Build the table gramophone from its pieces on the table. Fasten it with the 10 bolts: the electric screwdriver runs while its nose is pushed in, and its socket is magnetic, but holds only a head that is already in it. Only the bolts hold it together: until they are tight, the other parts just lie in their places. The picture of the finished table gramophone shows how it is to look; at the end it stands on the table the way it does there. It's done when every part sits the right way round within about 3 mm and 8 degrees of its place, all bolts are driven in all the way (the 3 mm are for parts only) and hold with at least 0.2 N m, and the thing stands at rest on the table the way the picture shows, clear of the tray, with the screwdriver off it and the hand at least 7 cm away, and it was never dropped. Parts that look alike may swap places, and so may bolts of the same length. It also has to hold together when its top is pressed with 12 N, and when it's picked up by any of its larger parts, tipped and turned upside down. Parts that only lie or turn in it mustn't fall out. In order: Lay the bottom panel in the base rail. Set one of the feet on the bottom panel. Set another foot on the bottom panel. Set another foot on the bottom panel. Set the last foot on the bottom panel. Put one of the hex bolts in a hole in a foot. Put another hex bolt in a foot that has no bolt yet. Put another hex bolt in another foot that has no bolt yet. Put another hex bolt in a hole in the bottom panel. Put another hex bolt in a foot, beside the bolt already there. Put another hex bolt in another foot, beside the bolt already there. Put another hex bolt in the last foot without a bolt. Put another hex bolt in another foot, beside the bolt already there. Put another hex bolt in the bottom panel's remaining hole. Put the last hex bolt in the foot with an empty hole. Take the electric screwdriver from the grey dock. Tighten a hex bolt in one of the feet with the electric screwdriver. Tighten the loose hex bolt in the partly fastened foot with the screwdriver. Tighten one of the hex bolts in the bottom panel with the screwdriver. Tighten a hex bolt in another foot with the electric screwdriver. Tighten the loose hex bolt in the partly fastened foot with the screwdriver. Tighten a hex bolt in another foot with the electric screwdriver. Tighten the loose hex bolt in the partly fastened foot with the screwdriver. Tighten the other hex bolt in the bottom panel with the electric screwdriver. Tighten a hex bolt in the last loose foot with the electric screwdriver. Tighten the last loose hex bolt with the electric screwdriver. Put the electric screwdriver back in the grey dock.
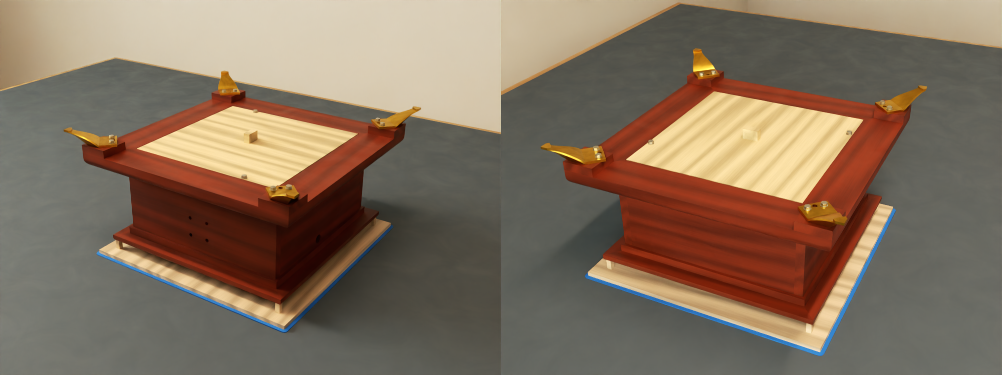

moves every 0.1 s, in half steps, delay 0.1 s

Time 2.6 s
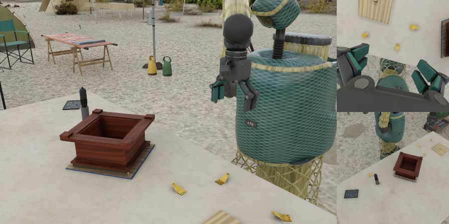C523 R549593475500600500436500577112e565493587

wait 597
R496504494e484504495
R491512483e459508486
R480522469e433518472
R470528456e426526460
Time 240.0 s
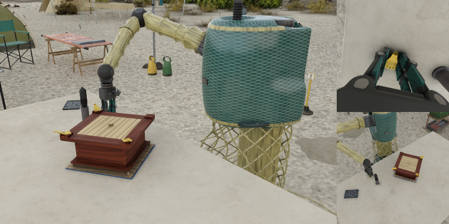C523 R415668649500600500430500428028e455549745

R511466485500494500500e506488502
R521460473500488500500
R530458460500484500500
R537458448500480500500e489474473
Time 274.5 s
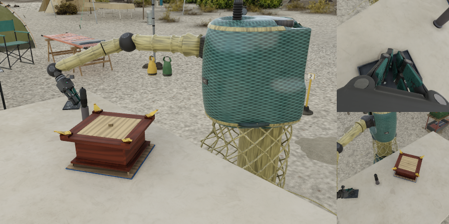C523 R358664690558574467451500413011e438583723

R500500498502500500488
hold
hold
hold
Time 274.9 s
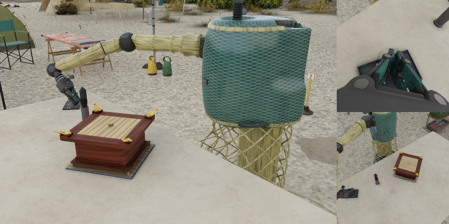C523 R358664690559574467451500413006e438583723

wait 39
R502500498
hold
hold
hold
hold
hold
hold
hold
hold
hold
hold
hold
hold
hold
R502494498
R502480498
R504462494500500502500
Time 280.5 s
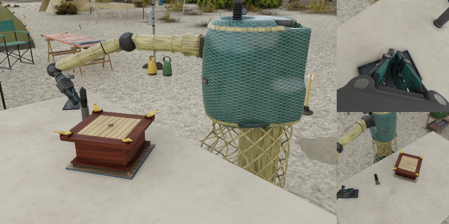C523 R358663690559574467451500413006e438582723

R511450485500498504500e513470525
R517442475502496506500
R522438465504496506500
R526430453506496508500
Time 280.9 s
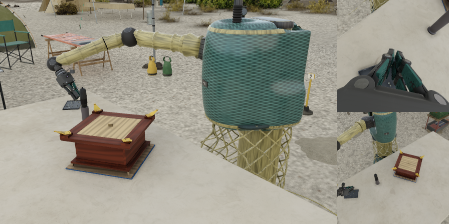C523 R361653686556577469453500412006e441576728

R533428440507494510500e520444531
R538424432505494514500
R538424432505494514500
R540428432505494512500
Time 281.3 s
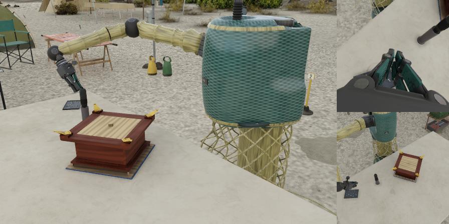C523 R368637673550583476456500410006e445563734

R538424430505494512500
R540424430505494514500e514454505
R544424430505494514500
R546432430505492514500
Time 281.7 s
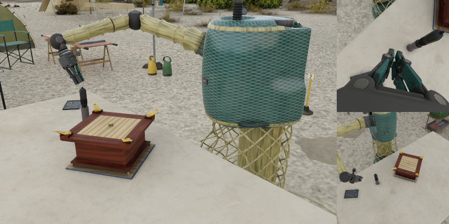C523 R376621658542589482461500408006e449552736

R546438424505492516500
R548450420507492516500e507460486
R554466417507492518500
R558484417507490518500
